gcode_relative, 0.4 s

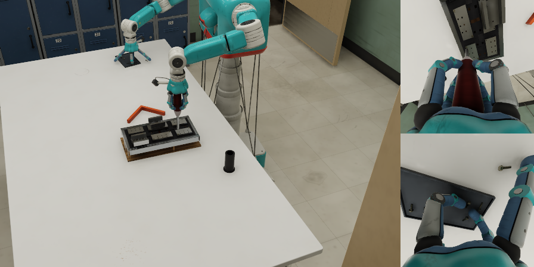R 489 -260 4, 0 0 -100, 21 98 0, 12, tips 0 -13 111, 96 0 109, 0 12 111, -96 0 108. L 417 538 214, 1 -1 -100, 50 -87 1, 27, tips 0 21 122, 20 0 122, 0 -19 122, -19 0 122. Base. Camera 754 2011 1233, -22 -76 -61, -96 28 1

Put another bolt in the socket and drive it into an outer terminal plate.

T1 G91 G1 X0.1 Y0.0 Z-0.6 A0.0 B0.0 C0.0 S15.3
T1 M100 (middle) 0.0 1.6 1.5
T2 G91 G1 X0.0 Y0.0 Z0.0 A0.0 B0.0 C0.0 S11.4
T2 M100 (ring) 0.0 0.0 -1.0
